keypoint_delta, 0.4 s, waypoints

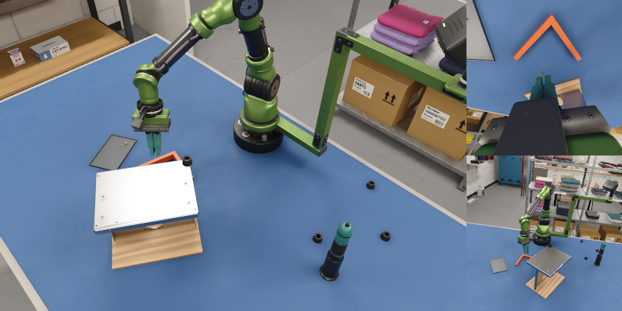R -219 797 782, -1 98 -21, 100 1 -1, 6. Camera 913, 0 72 69, 100 -1 0

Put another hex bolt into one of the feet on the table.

R620460472541492470526491487
